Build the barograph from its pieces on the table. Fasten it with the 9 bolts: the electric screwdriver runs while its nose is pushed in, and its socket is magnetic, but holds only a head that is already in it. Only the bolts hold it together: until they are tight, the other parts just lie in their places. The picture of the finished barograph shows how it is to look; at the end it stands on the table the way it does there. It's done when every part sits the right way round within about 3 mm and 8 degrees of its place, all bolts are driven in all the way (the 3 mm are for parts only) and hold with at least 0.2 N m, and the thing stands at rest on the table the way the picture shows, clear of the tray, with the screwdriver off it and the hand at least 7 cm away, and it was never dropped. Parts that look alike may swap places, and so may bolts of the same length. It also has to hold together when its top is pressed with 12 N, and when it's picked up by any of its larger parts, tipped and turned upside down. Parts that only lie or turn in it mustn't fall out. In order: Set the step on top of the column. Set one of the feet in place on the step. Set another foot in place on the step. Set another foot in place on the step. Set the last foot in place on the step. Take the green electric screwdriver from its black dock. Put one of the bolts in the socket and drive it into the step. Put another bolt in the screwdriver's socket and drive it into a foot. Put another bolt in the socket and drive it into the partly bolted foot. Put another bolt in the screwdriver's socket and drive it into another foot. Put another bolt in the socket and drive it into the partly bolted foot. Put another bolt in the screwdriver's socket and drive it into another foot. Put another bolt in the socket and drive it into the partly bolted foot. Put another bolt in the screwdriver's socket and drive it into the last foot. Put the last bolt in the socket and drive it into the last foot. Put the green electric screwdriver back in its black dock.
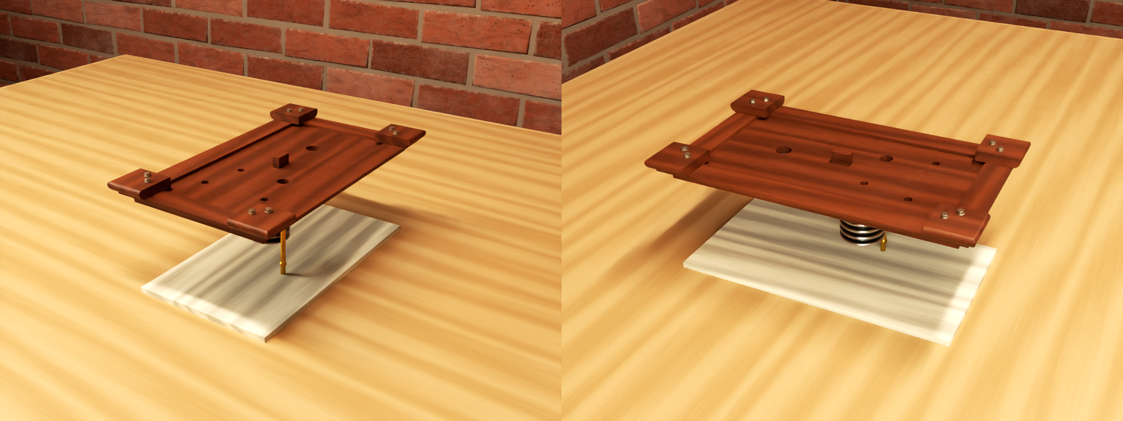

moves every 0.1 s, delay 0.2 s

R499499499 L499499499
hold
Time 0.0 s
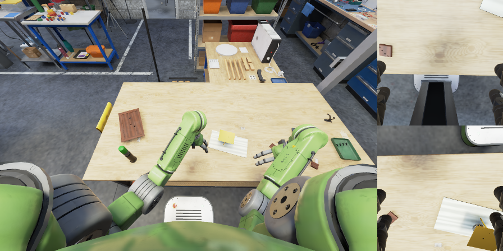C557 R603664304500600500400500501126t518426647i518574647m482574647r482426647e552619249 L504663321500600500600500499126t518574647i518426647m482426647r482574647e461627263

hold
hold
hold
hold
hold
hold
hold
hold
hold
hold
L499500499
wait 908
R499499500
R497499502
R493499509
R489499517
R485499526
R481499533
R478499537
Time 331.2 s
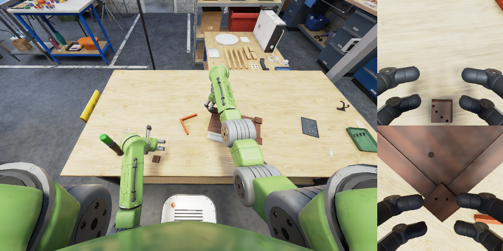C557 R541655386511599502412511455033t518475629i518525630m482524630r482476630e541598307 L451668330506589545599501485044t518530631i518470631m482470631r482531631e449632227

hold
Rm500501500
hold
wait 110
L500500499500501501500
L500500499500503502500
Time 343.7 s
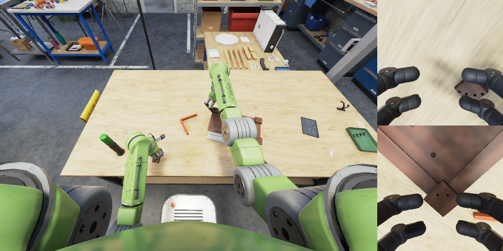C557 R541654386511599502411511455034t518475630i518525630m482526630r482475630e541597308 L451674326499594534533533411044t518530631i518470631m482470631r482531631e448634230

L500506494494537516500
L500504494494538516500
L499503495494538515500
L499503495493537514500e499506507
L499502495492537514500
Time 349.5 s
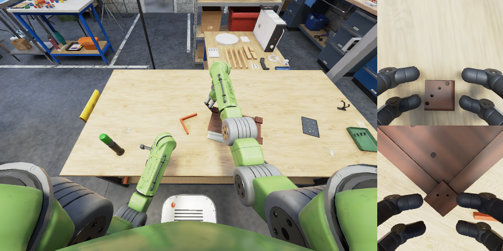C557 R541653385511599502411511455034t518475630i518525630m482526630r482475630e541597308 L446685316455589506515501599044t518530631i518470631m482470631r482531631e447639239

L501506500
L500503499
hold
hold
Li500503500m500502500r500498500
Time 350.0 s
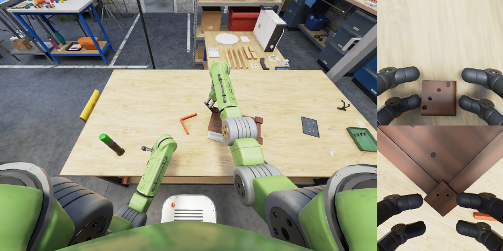C557 R541653386511599502411511455034t518475630i518525630m482526630r482475630e541597308 L446688316456589506516501599044t518530631i518470631m482470631r482531631e447640239

Lt500498500i500505500m500505500r500495500
Lt500494500i500505500
Lt500494500i500505500m500505500r500495500
Li500505500m500500501r500500501
Lt500498500i500505500m500499500r500501500
Lt500498500i500505500
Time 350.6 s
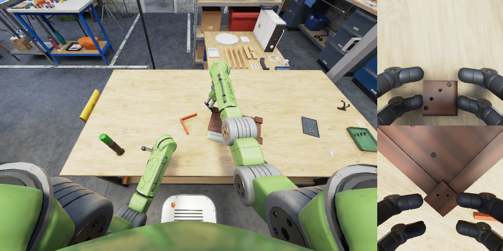C557 R541653386511599502411511455034t518475630i518525630m482526630r482475630e541597308 L446688316456589506516501599033t518525631i518476631m482473631r482527631e447640239

Lt500498500i500505500
Lt500497500i500505500
L500500499t500497500i500505500
Lt500497500i500505500
Li500505500
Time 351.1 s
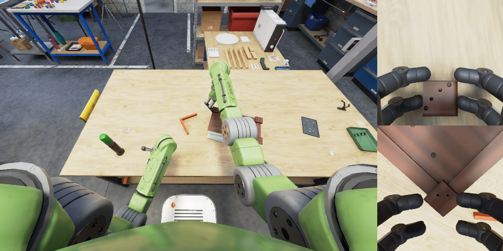C557 R541653386511599502411511455034t518475630i518525630m482526630r482475630e541597308 L446688316456589506516501599021t518521631i518484631m482473630r482528630e447640239

Lt500498500i500505500
Lt500498500i500505500
Lt500498500i500505500
Lt500498500i500505500
Lt500498500i500505500
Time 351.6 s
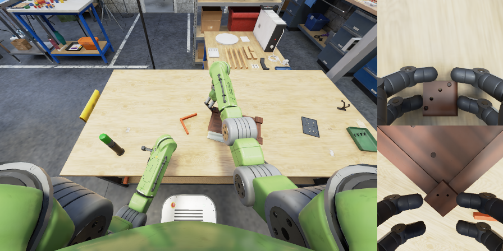C557 R541653385511599502411511455034t518475630i518525630m482526630r482475630e541597308 L446688316456589506515501599011t518518631i518491631m482473630r482528630e447640239

Lt500497500
hold
Lt500498500
Lt500498500
Lt500498500
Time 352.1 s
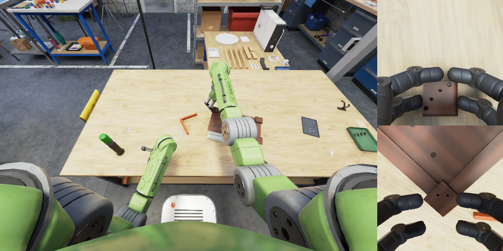C557 R541653385511599501411511455034t518475630i518525630m482526630r482475630e541597308 L446688316456589506515501599001t518513631i518496631m482473630r482528630e447640239

Lt500497500
hold
Lt500498500
Lt500498500
Lt500498500
Lt500498499
Lt500498499
Lt500498499
hold
Lt500501499i500503498m500502500r500498500
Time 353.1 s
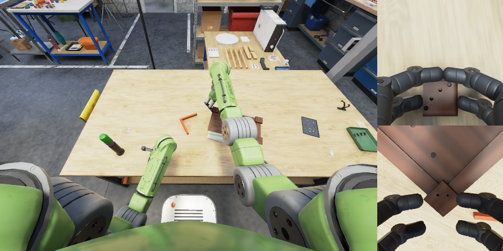C557 R541653385511599501411511455034t518475630i518525630m482526630r482475630e541597308 L446688316456589506515501599000t518510631i518496631m482473630r482528630e447640239

Lt500496495i500511492m500511496r500489496
Lt500490492i500520485m500521491r500479491
Lt500485488i500524479m500527485r500473485
Lt500485490i500523481
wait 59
R498499498500500502500 L500496499
R495499496500500504500 L500491499
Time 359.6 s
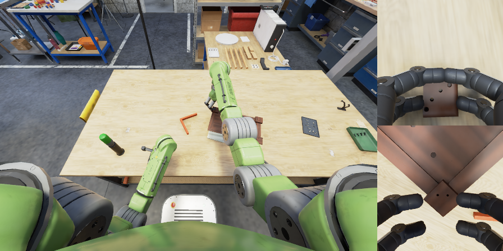C557 R541652385511599502411510455034t518475630i518525630m482526630r482475630e541597308 L446688316455589506515501599000t518509629i518499629m482475629r482527630e447640239

R486499491500498511500 L501485500500500498500r500472485
R475499485500497520500t500499500i500501500r500499500 L503481502501501496500
R466498479500496528500 L508478506502502492500
R459495475500494534500m500501500r500499500 L513475509503504486500
R460491473501494536500t500498500i500502500m500502500r500498500 L517469514505506480500
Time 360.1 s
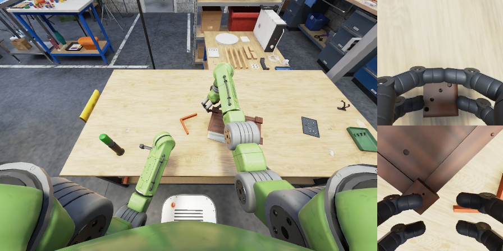C557 R527652378477597502416481450036t518474630i518526630m482526630r482474630e544600302 L449679318465593509518497598000t518509629i518499629m482476629r482527630e447639240

R465488473502495536500t500499500m500501500r500499500 L521464518506508476500
R469484474502495535500t500497500i500504500m500503500r500496500 L523461520507509474500
R472479474503495535500t500499500i500501500m500501500r500499500 L524459521508509472500
R476472472504496536500t500497500i500503500m500504500r500496500 L524459521508508472500
R480465470505496536500 L524460521508508472500
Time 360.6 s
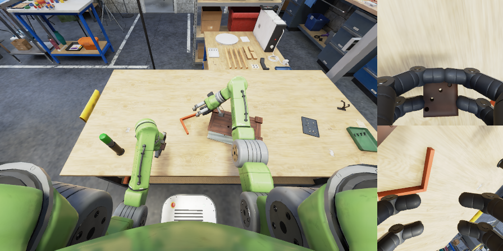C557 R509644366427568501444441442041t518471630i518529630m482529630r482471630e550607288 L461660328508597522526477594000t518509629i518499629m482476629r482527630e449635245

R486459470506496535500m500502500 L524460520509509472500
R492455472507497533500r500499500 L523460520509509472500
R495458476506498529500 L524461520509508472500
R496466480504498523500 L525461521510508472500
R492478486503498515500 L524462520510508473500
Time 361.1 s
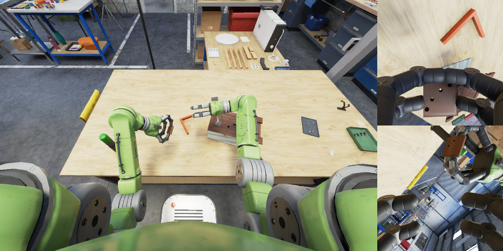C557 R501621351401515502487428432045t518469630i518531630m482531630r482469630e552613273 L475638340559575531521449584000t518509629i518499629m482476629r482526630e447632255

R485488493502499509500 L522465519509507474500
R484494496 L519470516508505477500
R489498498 L515477513506504482500
R495499498 L510486508504503488500
L506493503503501494500
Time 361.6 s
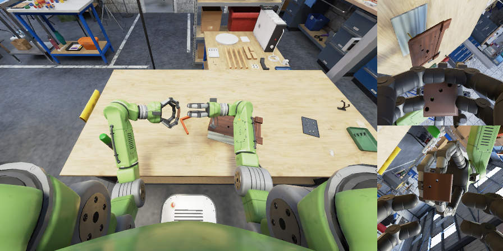C557 R495614347400501501499429430045t518469630i518531630m482531630r482469630e550615270 L488618350588536530504431572000t518509629i518499629m482476629r482526630e445632263

L503497500
L502499499500500499500
hold
hold
hold
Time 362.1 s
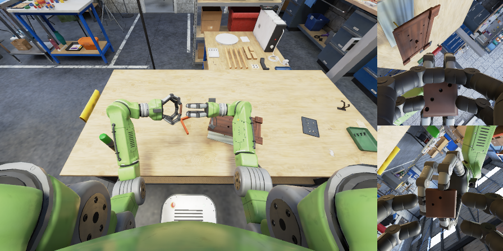C557 R495614347400500501499429430045t518469630i518531630m482531630r482469630e550615269 L489617350590532530502430571000t518509629i518499629m482476629r482526630e445633264

L500499499
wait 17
R499499499500500501500
R496499500499501502500
R493499500498502503500
R489498499498502505500
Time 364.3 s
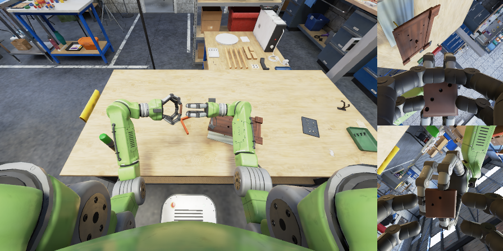C557 R494614348400498502500428430045t518469630i518531630m482531630r482469630e550615269 L489617350590532530502430571000t518509629i518499629m482476629r482526630e445632264

R487498499499501505500
R488498499
R491498500
R495499499500501500500
R498499499
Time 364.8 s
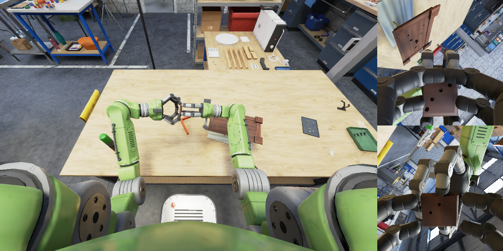C557 R488613348400493503503427431045t518469630i518531630m482531630r482469630e548617268 L489617350590532530502430571000t518509629i518499629m482476629r482526630e445633264

R499499499 L500499499
hold
hold
Rt500506500i500496500m500496500r500504500
Rm500495500r500505500
Ri500496500m500495500r500505500
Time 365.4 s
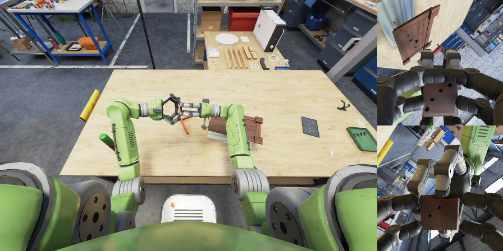C557 R487613348400493504502427431043t518471630i518530630m482530630r482469630e548617268 L489617351590532530502430571000t518509629i518499629m482476629r482526630e445632264

Rt500498500i500500501m500500501r500505500
Rt500501499i500496499m500496499r500503499
Rt500505498i500491497m500491497r500508497
Rt500508497i500487494m500486494r500513494
Ri500488495
Rm500488495
Ri500489496
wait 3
Lt500486490i500522481r500473485
Lt500493494i500511489m500519491r500479489
Lt500509500i500489499m500505498r500493497
Lt500520502i500473502m500495501r500503500
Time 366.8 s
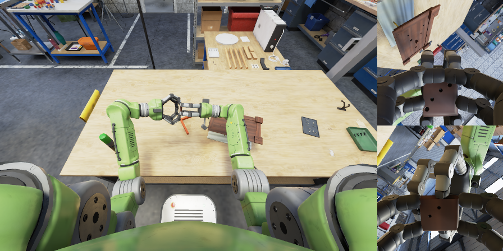C557 R487613348400493504502427431037t518473630i518526629m482526630r482473630e548617268 L489617351590532530502430571000t518509629i518499629m482476629r482526630e445632264

Lt500520502i500472503m500493501r500505500
Lt500513502m500493501
Rm500489496 Lm500496501
Lm500499500r500501500
L499499499m500501500
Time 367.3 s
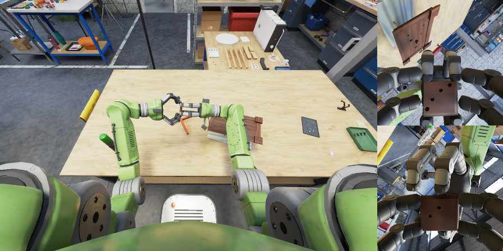C557 R487613348400493504502427431037t518473630i518526629m482526630r482473630e548617268 L489617351590532530502430571043t518530631i518471630m482469630r482531630e445632264

L494499499i500499500
R501500499 L486498499
R505500498 L471498500
R509501498500500499500 L459497501
R508506497501499495500i500489497 L461497501
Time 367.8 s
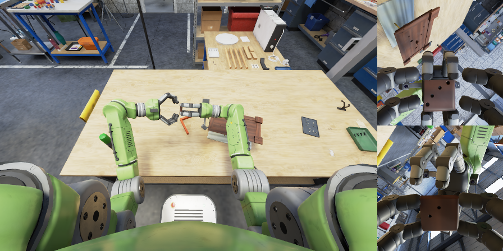C557 R489613348400493504502427431037t518473630i518526629m482526630r482473630e548617268 L479616351590532530501430571045t518531631i518470630m482470630r482531630e443632265

R505514495504497490500 L471498501
R500525493507494482500 L485499500
R496535492510492474500i500489496 L496499499
R499540492511490468500 L500499499
R505540493512489465500
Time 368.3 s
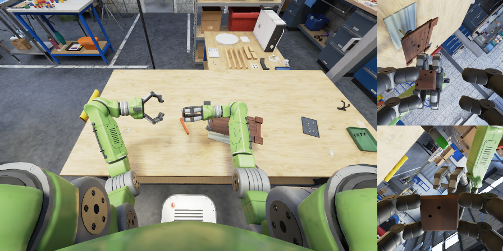C557 R490625345402520497489435424037t518473630i518526630m482526630r482474630e549616270 L469616351590532530502430571045t518531631i518469630m482470630r482531630e439630268

R515536497511490465500
R524531500510492467500
R530527503509492467500r500512496
R534523504508492467500t501507497
R541516507508493465500
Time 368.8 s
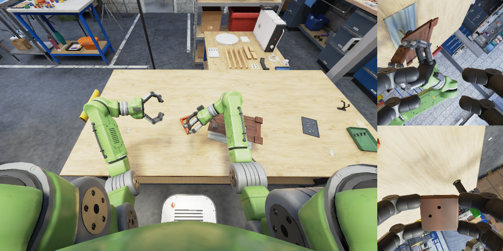C557 R502648344439579491471468410037t518473630i518526630m482526630r482474630e546613274 L469615352590532530502430571045t518531631i518469630m482470630r482531630e439630268

R547511509508494464500t500507497
R546507510507495467500
R541506509505497471500
R529510506503498480500
R514516503502499489500
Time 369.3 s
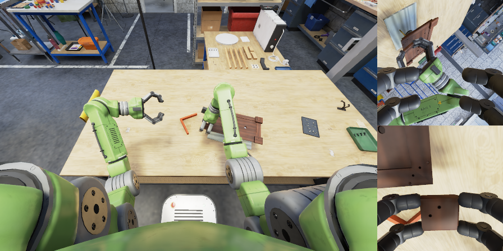C557 R527654350494600498469496405037t518474630i518526630m482526630r482474630e543612277 L469615351590532530502430571045t518531631i518469630m482470630r482531630e439630268

R505515501
R502509499
R501504498
hold
hold
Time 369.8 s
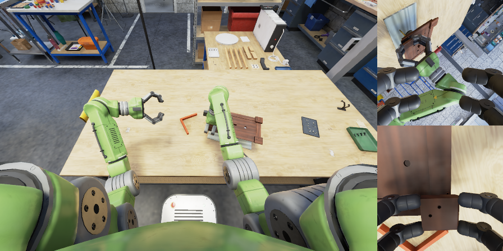C557 R530660350500600499470499405037t518474630i518526630m482526630r482474630e542616277 L469615351590532530502430571045t518531631i518469630m482470630r482531630e439630268

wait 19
Rt500507496
hold
hold
hold
Rm500489496
